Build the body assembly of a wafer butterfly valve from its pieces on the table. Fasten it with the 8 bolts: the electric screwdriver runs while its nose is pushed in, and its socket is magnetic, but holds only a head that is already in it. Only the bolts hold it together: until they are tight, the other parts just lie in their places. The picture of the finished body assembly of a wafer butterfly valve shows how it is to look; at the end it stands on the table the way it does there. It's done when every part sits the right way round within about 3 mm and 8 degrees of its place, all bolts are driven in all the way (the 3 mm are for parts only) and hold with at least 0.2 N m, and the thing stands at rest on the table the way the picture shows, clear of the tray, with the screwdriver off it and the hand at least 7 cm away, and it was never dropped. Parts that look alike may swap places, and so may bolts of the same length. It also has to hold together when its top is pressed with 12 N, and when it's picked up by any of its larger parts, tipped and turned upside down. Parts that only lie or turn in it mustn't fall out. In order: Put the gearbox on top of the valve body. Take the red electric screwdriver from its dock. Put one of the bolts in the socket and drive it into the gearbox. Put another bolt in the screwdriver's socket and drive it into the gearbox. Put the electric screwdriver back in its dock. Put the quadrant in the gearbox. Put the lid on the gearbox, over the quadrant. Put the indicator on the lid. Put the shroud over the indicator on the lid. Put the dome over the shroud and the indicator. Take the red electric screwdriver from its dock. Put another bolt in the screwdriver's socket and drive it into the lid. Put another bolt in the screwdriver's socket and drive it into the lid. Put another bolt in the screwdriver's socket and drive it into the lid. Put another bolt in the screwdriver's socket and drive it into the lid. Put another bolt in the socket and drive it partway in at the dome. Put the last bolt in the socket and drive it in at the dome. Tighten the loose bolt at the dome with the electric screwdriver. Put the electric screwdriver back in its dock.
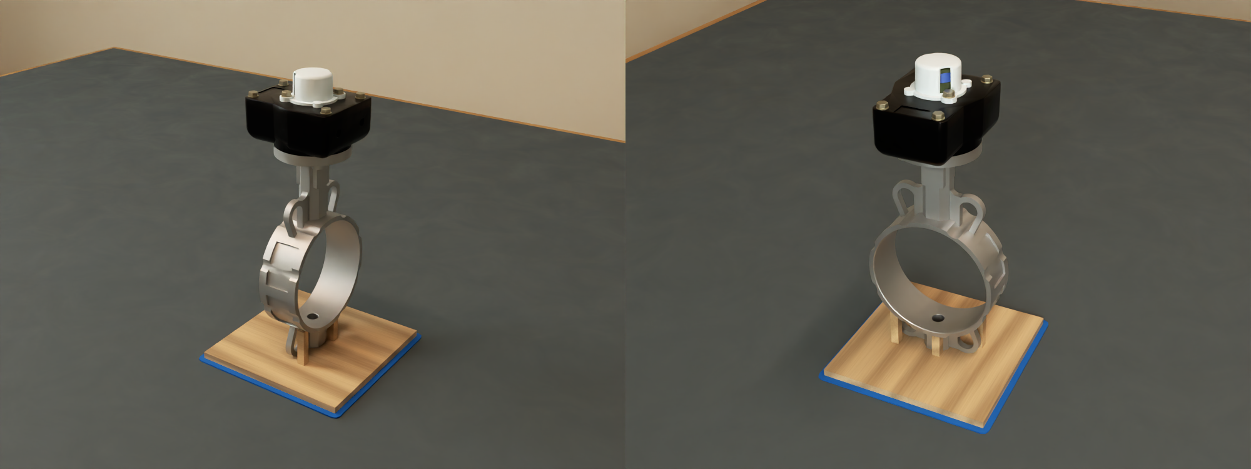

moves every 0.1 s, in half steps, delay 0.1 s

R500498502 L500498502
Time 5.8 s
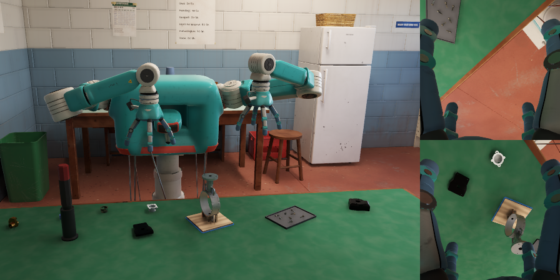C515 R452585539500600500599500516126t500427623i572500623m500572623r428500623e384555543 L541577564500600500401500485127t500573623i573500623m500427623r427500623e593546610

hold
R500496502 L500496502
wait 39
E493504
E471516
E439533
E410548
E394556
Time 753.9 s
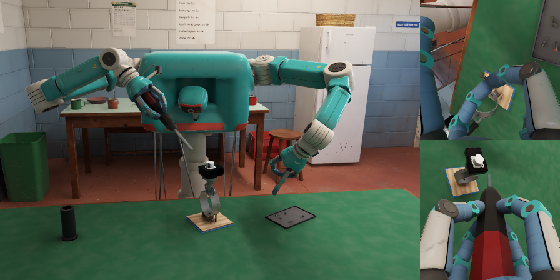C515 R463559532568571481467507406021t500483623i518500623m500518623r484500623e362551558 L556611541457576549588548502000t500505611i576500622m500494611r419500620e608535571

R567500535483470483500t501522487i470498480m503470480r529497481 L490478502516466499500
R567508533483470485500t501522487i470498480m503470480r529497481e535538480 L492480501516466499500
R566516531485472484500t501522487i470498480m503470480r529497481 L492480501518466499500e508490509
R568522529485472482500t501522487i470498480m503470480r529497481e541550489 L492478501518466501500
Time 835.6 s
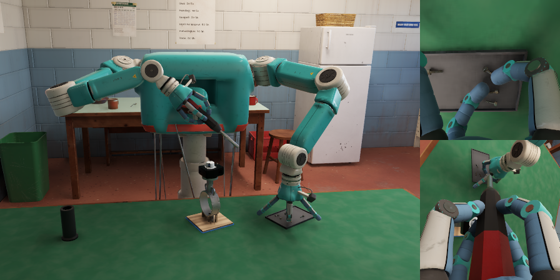C515 R494565544578563497501493400021t500483623i518500622m500517623r484500623e383552545 L564645529501600500483500401009t500511611i595500610m500489611r405500610e601540564

R487506506492486477500i470499480m501470480r530499480
R492502503496492487500i470499480m501470480r530499480
Ri470499479m501470479r530499479
Ri470499479m501470479r530499479
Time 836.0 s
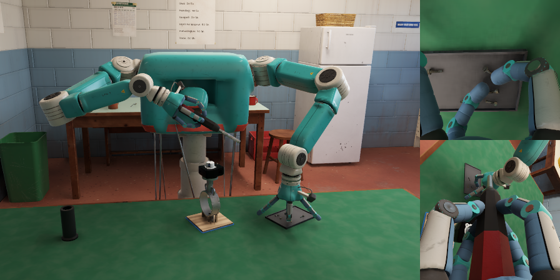C515 R492567545587550502510486401021t500483623i518500622m500517623r484500623e376561551 L564645529501600500483500401009t500511611i595500610m500489611r405500610e601540564

Ri470499480m501470480r530499480
Ri470499480m501470480r530499480
Ri470499480m501470480r530499480
Ri470499479m501470479r530499479
Ri470499479m501470479r530499479
Ri470499480m501470480r530499480
Ri470499480m501470480r530499480
Ri470499480m501470480r530499480
Ri470499479m501470479r530499479
Ri470499479m501470479r530499479
Rt500521488i470499480m501470480r530499480
Ri470499480m501470480r530499480
Ri470499480m501470480r530499480
Ri470499479m501470479r530499479
Ri470499479m501470479r530499479
Ri470499479m501470479r530499479
Ri470499480m501470480r530499480
Ri470499480m501470480r530499479
Ri470499480m501470480r530499479
Ri470499479m501470479r530499479
Ri470499479m501470479r530499479
Ri470499479m501470479r530499479
Ri470499480m501470480r530499479
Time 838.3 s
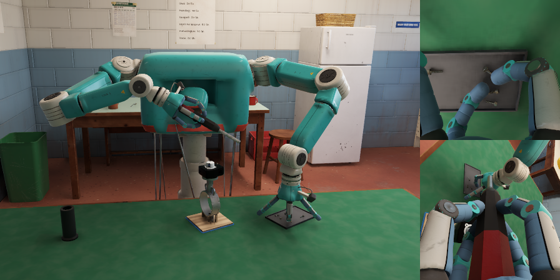C515 R492567545587550502510487401021t500483623i518500622m500517623r484500623e376560551 L564645529501600500483500401009t500511611i595500610m500489611r405500610e601540564

Ri470499480m501470480r530499479
Ri470499480m501470480r530499479
Ri470499479m501470479r530499479
Ri470499479m501470479r530499479
Ri470499480m501470480r530499479
Ri470499480m501470480r530499479
Ri470499480m501470480r530499479
Ri470499480m501470480r530499479
Ri470499480m501470480r530499479
Ri470499480m501470480r530499479
Ri470499480m501470480r530499479
Ri470499480m501470480r530499479
Ri470499480m501470480r530499479
Ri470499480m501470480r530499479
Ri470499480m501470480r530499479
Ri470499480m501470480r530499479 L498500502
Ri470499480m501470480r530499479 L496508501498504500500
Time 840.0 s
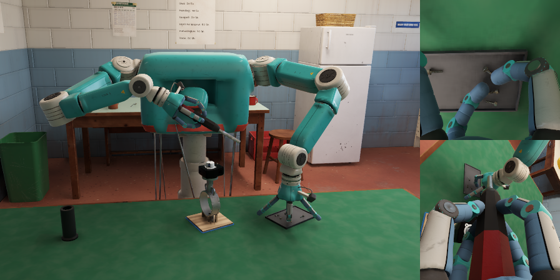C515 R492567545587550502510487401021t500483623i518500622m500517623r484500623e376560551 L564645529501600500483500401009t500511611i595500610m500489611r405500610e601540564

Ri470499480m501470480r530499479 L496516501
Ri470499480m501470480r530499479 L498516500
Ri470499480m501470480r530499479 L498510500
Ri470499480m501470480r530499479
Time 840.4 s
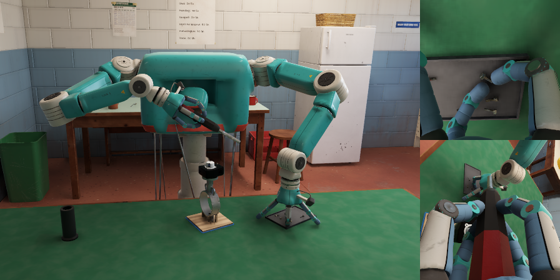C515 R492567545587550502510487401021t500483623i518500622m500517623r484500623e376560551 L564648528501600500481500402008t500511611i595500610m500489610r405500610e600542564

Ri470499480m501470480r530499479 L498500500m500499501
Ri470498480m501470480r530498479 Lt500501501
Ri470498480m501470480r530498479
Ri470498480m501470480r530498479 Lt500501502m500498502
Ri470498480m501470480r530498479
Ri470498480m501470480r530498479 Lt500502502
Ri470498480m501470480r530498479 Lm500498502
Ri470498480m501470480r530498479
Ri470498480m501470480r530498479 Lt500503502
Ri470498480m501470480r530498479 Lm500498503
Ri470498480m501470480r530498479 Lt500503503
Ri470498480m501470480r530498479 Lm500497503
Ri470498480m501470480r530498479
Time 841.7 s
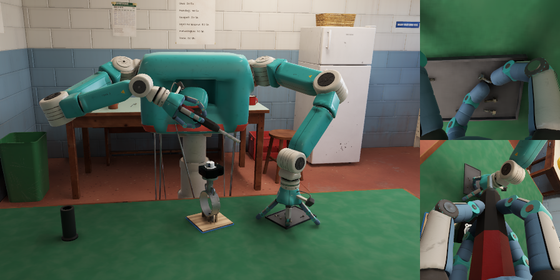C515 R492567545587550502510487401021t500483623i518500622m500517623r484500623e376560551 L563648528501600499481500402008t500511611i595500610m500489611r405500610e599543564

Ri470498480m501470480r530498479
Ri470498480m501470480r530498479
Ri470498480m501470480r530498479 Lt500503503
Ri470498480m501470480r530498479
Ri470498480m501470480r530498479
Ri470498480m501470480r530498479 Lm500496503
Ri470498480m501470480r530498479 Lt500504503
Ri470498480m501470480r530498479
Ri470498480m501470480r530498479
Ri470498480m501470480r530498479
Ri470498480m501470480r530498479
Ri470498480m501470480r530498479 L501500504
Ri470498480m501470480r530498479 L501498504
Ri470498480m501470480r530498479
Ri470498480m501470480r530498479 L502498502t500503502
Ri470498480m501470480r530498479 L502500502
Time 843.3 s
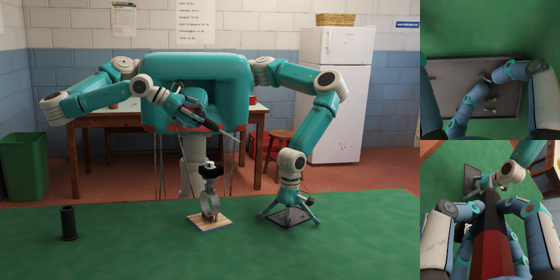C515 R492567545587550502510487401021t500483623i518500622m500517623r484500623e376560551 L564648528501600499481499402011t500512612i595500610m500488612r405500610e600542564

Ri470498480m501470480r530498479 L502502502t500502501
Ri470498480m501470480r530498479 Lt500498500m500502500
Ri470498480m501470480r530498479 Lt500495500m500506500
Ri470498480m501470480r530498479 Lt500494499m500506499
Ri470498480m501470480r530498479 Lt500495500m500506500
Ri470498480m501470480r530498479 Lt500495500m500505500
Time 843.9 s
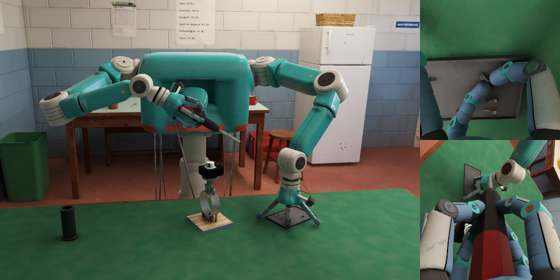C515 R492567545587550502510487401021t500483623i518500622m500517623r484500623e376560551 L564648528501600499481500402002t500507611i595500610m500493611r405500610e600542564

Ri470498480m501470480r530498479 Lt500499499m500502499
Ri470498480m501470480r530498479 Lt500497497i499500500m500505496r501500500
Ri470498480m501470480r530498479 Li498500501r502500501
Ri470498480m501470480r530498479 Lt500496498i498500502m500506497r502500502
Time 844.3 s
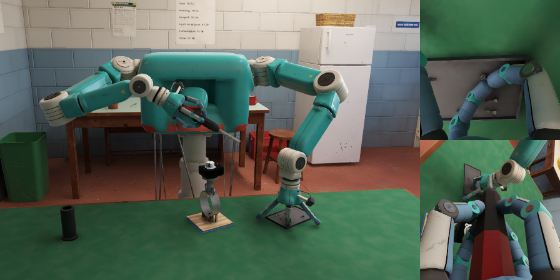C515 R492567545587550502510487401021t500483623i518500622m500517623r484500623e376560551 L564648528501600499481500402000t500506610i594500611m500495610r406500611e600543564

Ri470498480m501470480r530498479 Lm500506497r501500501
Ri470498480m501470480r530498479 Lt500495498i499500500m500507496
Ri470498480m501470480r530498479 L500494502t500495497r501500501
Ri470498480m501470480r530498479 L500488500i499500501
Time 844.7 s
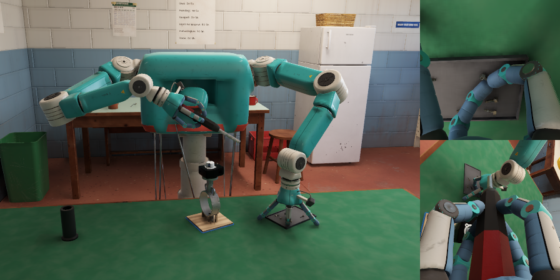C515 R492567545587550502510487401021t500483623i518500622m500517623r484500623e376560551 L564648528501600499481499402000t500506611i591500613m500495611r409500613e600542564

Ri470498480m501470480r530498479 L500480498t500495496i495500503m500508494r502500501
Ri470498480m501470480r530498479 L498478500m500509493r502500501
Ri470498480m501470480r530498479 L498484502t500494495i496500503m500510492r502500501
Ri470498480m501470480r530498479 Lt500493495i495500503m500511492r505500503
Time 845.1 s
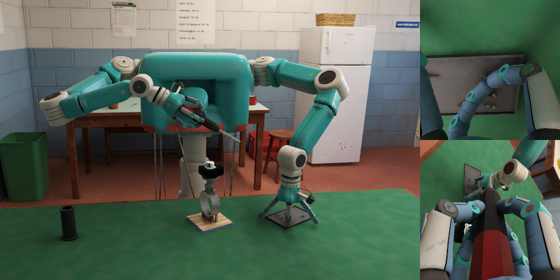C515 R492567545587550502510487401021t500483623i518500622m500517623r484500623e376560551 L564646528501600499481500402000t500505611i587500616m500495611r411500615e600541564

Ri470498480m501470480r530498479 Lt500493494i494500503m500512490r506500504
Ri470498480m501470480r530498479 Lt500492494i496500503
Ri470498480m501470480r530498479 Lt500492493i495500503m500513489r506500503
Ri470498480m501470480r530498479 Li495500502r505500503
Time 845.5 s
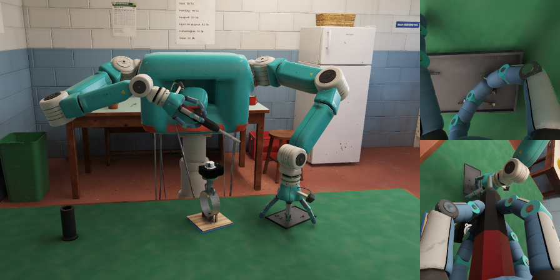C515 R492567545587550502510487401021t500483623i518500622m500517623r484500623e376560551 L564645528501600499481500402000t500505611i582500619m500495611r417500618e600540564

Ri470498480m501470480r530498479 Li499500500r505500503
Ri470498480m501470480r530498479 Li499500500r505500502
Ri470498480m501470480r530498479 Li498500501r503500501
Ri470498480m501470480r530498479
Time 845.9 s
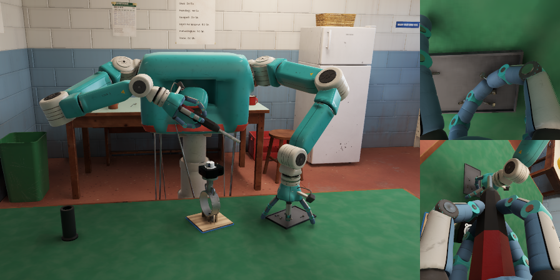C515 R492567545587550502510487401021t500483623i518500622m500517623r484500623e376560551 L564645528501600499481500402000t500505611i579500620m500495611r423500621e600540564

Ri470498480m501470480r530498479 Lr501500501
Ri470498480m501470480r530498479
Ri470498480m501470480r530498479
Ri470498480m501470480r530498479
Ri470498480m501470480r530498479
Ri470498480m501470480r530498479 Lr500500499
Ri470498480m501470480r530498479
Ri470498480m501470480r530498479
Ri470498480m501470480r530498479
Ri470498480m501470480r530498479
Ri470498480m501470480r530498479 Lr500500501
Ri470498480m501470480r530498479
Ri470498480m501470480r530498479
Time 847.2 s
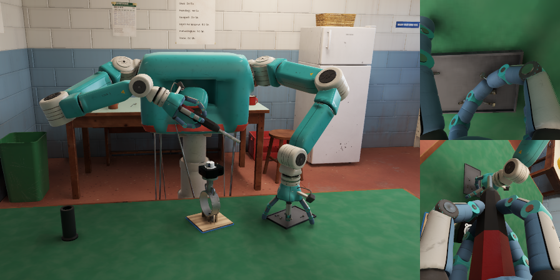C515 R492567545587550502510487401021t500483623i518500622m500517623r484500623e376560551 L564645528501600499481500402000t500505611i576500622m500495611r424500621e600540564

Ri470498480m501470480r530498479 Lr501500500
Ri470498480m501470480r530498479
Ri470498480r530498479
Ri470498480r530498479
Ri470498480r530498479
Ri470498480r530498479
Ri470498480r530498479
Ri470498480r530498479
Ri470498480r530498479
Ri470498480r530498479
Ri470498480r530498479 Lt500492494
Ri470498480r530498479
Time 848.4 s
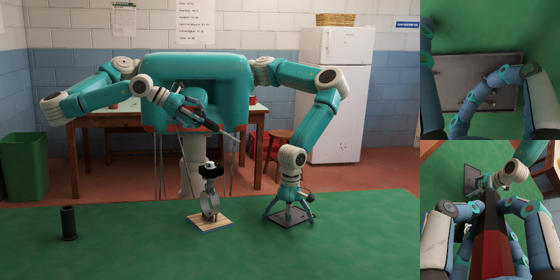C515 R492567545587550502510487401021t500483623i518500622m500517623r484500623e376560551 L564645528501600499481500402000t500505611i576500622m500495611r425500622e600540564

Ri470498480r530498479
Ri470498480r530498479
Ri470498480r530498479
Ri470498480r530498479 Lm500514488
Ri470498480r530498479
Ri470498480r530498479
Ri470498480r530498479
Ri470498480r530498479
Ri470498480r530498479 L500494502
R501496504i470498480r530498479 L500478500
R501498504500498500500i470498480r530498479 L498454498
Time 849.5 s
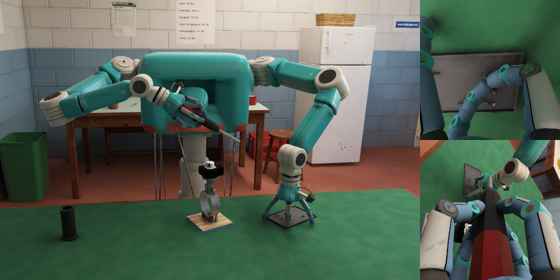C515 R492567545587550502510487401021t500483623i518500622m500517623r484500623e376560551 L564645528501600499481500402000t500505611i576500622m500495611r425500622e600540564

Ri470498480r530498479 L494442501506490501500
R498496502i470498480r530498479 L493444505512478500500
Ri470498480r530498479 L493456505516470499500
Ri470498480r530498479 L493470505518468497500
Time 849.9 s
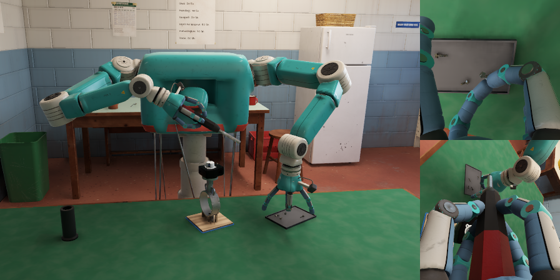C515 R492567545587550503511487401021t500483623i518500622m500517623r484500623e376561551 L563635528500600504489504401000t500505611i576500622m500495611r425500622e602534565

Ri470498480r530498479 L493478505518466497500
Ri470498480r530498479 L491478504518466499500
Ri470498480r531498479 L491478506518466499500
Ri470498480r531498479 L493478507518468499500
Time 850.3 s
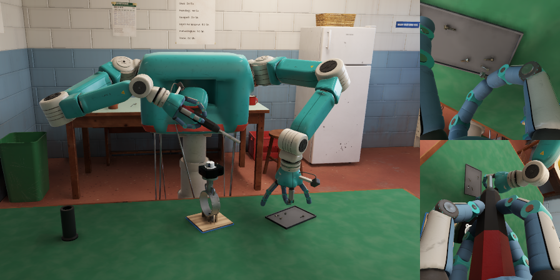C515 R492567545587550503511487401021t500483623i518500622m500517623r484500623e376561551 L561630529499598518517518403000t500505611i576500622m500495611r425500622e599533563

Ri470498480r530498479 L493478505516468499500
Ri470498480r530498479 L493480505516466497500
Ri470498480r530498479 L493478505518466497500
Ri470498480r531498479 L492476503518466499500e491494494
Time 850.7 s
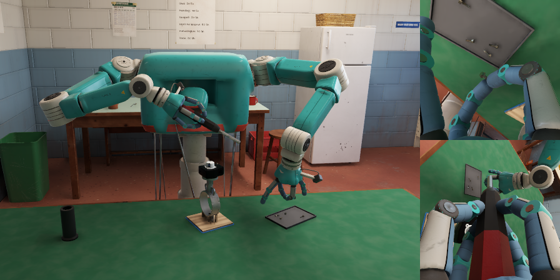C515 R492567545587550503511487401021t500483623i518500622m500517623r484500623e376561551 L560626530495596528537528412000t500505611i576500622m500495611r425500622e599533563

Ri470498480r531498479 L493476505518466499500
Ri470498480r531498479 L493478507518468499500
Ri470498480r531498479 L493480507516468499500
Ri470498480r531498479 L493480505516466499500
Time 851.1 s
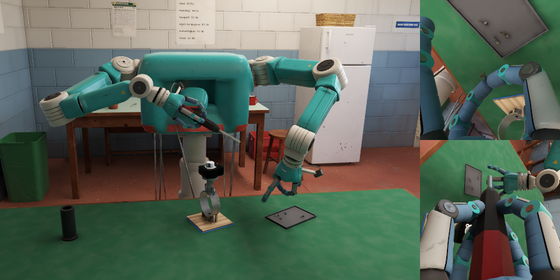C515 R492567545587550503511487401021t500483623i518500622m500517623r484500623e376561551 L558622531487591539558539428000t500505611i576500622m500495611r425500622e597533562

Ri470498480r531498479 L495478505518466497500
Ri470497480r531498479 L495478507518468499500
Ri470497480r531498479 L493480507518468499500
Ri470497480r531498479 L493480507518466499500
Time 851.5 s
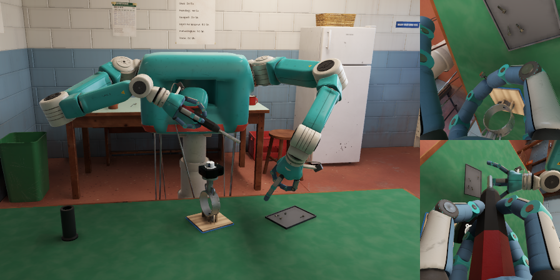C515 R492567545587550503511487401021t500483623i518500622m500517623r484500623e376561551 L556618532478586546574546450000t500505611i576500622m500495611r425500622e598533562

Ri470497480r531497479 L493480505516466497500
Ri470497480r531497479 L493478505516466497500
Ri470497480r531497479 L491478508518468499500
Ri470497480r531497479 L491478508518466499500
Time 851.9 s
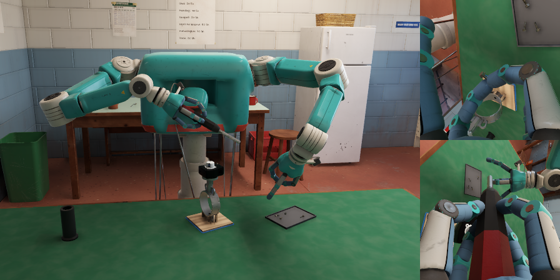C515 R492567545587550503511487401021t500483623i518500622m500517623r484500623e376561551 L555614534467580550584549476000t500505611i576500622m500495611r425500622e599533563

Ri470497480r531497479 L493478507516466499500
Ri470497480r531497479 L495478507516466499500
Ri470497480r531497479 L495478507518468499500
Ri470497480r531497479 L493478507518468499500
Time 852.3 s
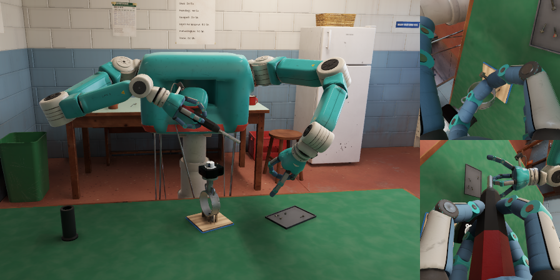C515 R492567545587550503511487401021t500483623i518500622m500517623r484500623e376561551 L553610535455574550587549504000t500505611i576500622m500495611r425500622e602532565

Ri470497480r531497479 L494478509518466499500
Ri470497480r531497479 L492478510516466499500
Ri470497480r531497479 L491478508516466499500
Ri470497480r531497479 L491480508518468499500
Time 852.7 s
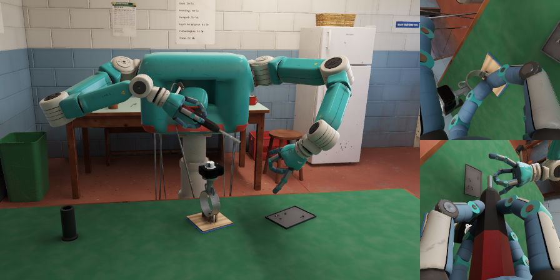C515 R492567545587550503511487401021t500483623i518500622m500517623r484500623e376561551 L551606536443568546582546535000t500505611i576500622m500495611r425500622e606530569

Ri470497480r531497479 L493480507518468499500
Ri470497480r531497479 L493480507518466499500
Ri470497480r531497479 L493478507516466499500
Ri470497480r531497479 L493478507516466499500
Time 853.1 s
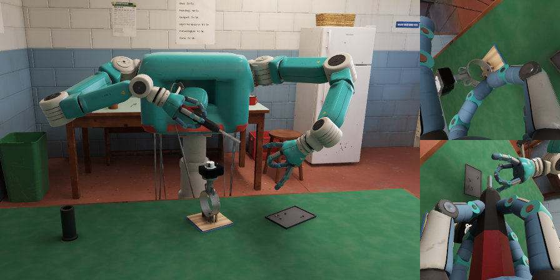C515 R492567545587550503511487401021t500483623i518500622m500517623r484500623e376561551 L549603537434563540572539557000t500505611i576500622m500495611r425500622e609529572

Ri470497480r531497479 L493478507518466499500
Ri470497480r531497479 L493478507518468499500
Ri470497480r531497479 L491478508516468497500
Ri470497480r531497479 L492478510516468497500
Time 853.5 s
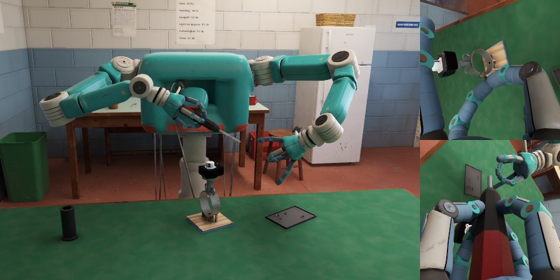C515 R492567545587550503511487401021t500483623i518500622m500517623r484500623e376561551 L548598538426559530555530578000t500505611i576500622m500495611r425500622e613526577

Ri470497480r531497479 L490480510518466499500
Ri470497480r531497479 L483480509516468499500
Ri470497480r531497479 L471488509512476500500
Ri470497480r531497479 L461496509e492490491
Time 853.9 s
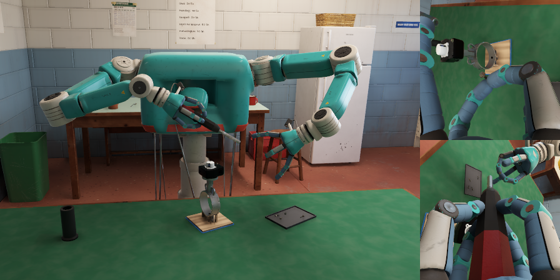C515 R492567545587550503511487401021t500483623i518500622m500517623r484500623e376561551 L544594540420558517533517593000t500505611i576500622m500495611r425500622e616522582

Ri470497480r531497479 L469498508
Ri470497480r531497479
Ri470497480r531497479
Ri470497480r531497479
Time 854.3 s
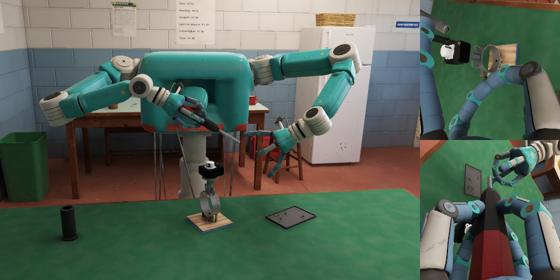C515 R492567545587550503511487401021t500483623i518500622m500517623r484500623e376560551 L539595541420557516530516594000t500505611i576500622m500495611r425500622e615521580

Ri470497480r531497479
Ri470497480r531497479
Ri470497480r531497479
Ri470497480r531497479
Ri470497480r531497479
Ri470497480r531497479
Ri470497480r531497479
Ri470497480r531497479
Ri470497480r531497479
Ri470497480r531497479
Ri470497480r531497479
Ri470497480r531497478
Ri470497480r531497478
Ri470497480r531497479
Ri470497480r531497479
Ri470497480r531497479
Ri470497480r531497478
Ri470497480r531497478 Lt500493494
Ri470497480r531497478
Ri470497480r531497479
Ri470497480r531497479
Ri470497480r531497478
Ri470497480r531497478
Ri470497480r531497478
Ri470497480r531497478
Ri470497480r531497478
Ri470497480r531497478
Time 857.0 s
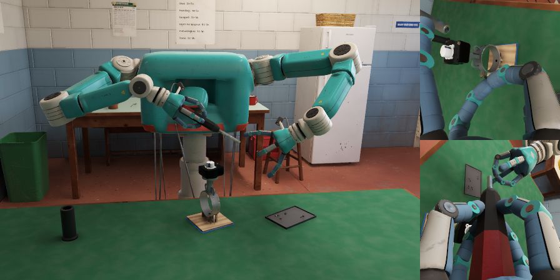C515 R492567545587550503511487401021t500483623i518500622m500517623r484500623e376560551 L539595541420557516531516594000t500505611i576500622m500495611r425500622e615521580

Ri470497480r531497478
Ri470497480r531497478
Ri470497480r531497478
Ri470497480r531497478
Ri470497480r531497478
Ri470497480r531497478 Lm500514487
Ri470497480r531497478
Ri470497480r531497478
Ri470497480r531497478
Ri470497480r531497478
Ri470497480r531497478
Ri470497480r531497478
Ri470497480r531497478
Ri470497480r531497478
Ri470497480r531497478
Ri470497480r531497478
Ri470497480r531497478
Ri470497480r531497478
Ri470497480r531497478
Ri470497480r531497478
Ri470497480r531497478
Ri470497480r531497478
Ri470497480r531497478
Ri470497480r531497478
Ri470497480r531497478
Ri470497480r531497478
R504494501496498503500i470497480r531497478
R520488497489492508500i470497480r531497478
R535484492480486516500i470497480r531497478
R544480486477482518500i470497480r531497478
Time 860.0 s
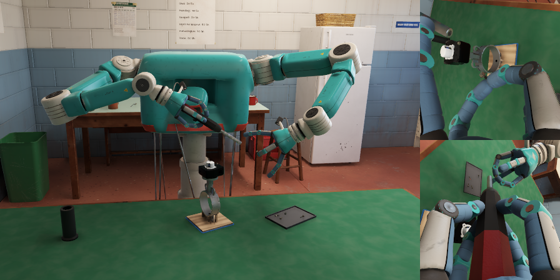C515 R494566545584554504516482403021t500483623i518500622m500517623r484500623e379559549 L539595541420557516531516594000t500505611i576500622m500495611r425500622e615521580

R544476484475480519500i470497480r531497478
R542474486473480519500i470497480r531497478 L498496502
R541476491475482519500i470497480r531497478
R536488500480490514500i470497480r531497478
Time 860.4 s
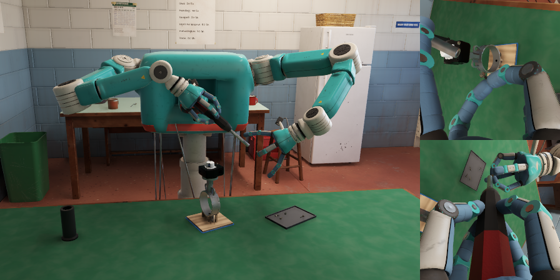C515 R504563541575566504533468411021t500483623i518500623m500517623r484500623e392549541 L539595541420557516531516594000t500505611i576500622m500495611r425500622e615521580

R527496505485496507500i470497480r531497478
R513498506i470497480r531497478 Lt500493495
Ri470497480r531497478
Ri470497480r531497478
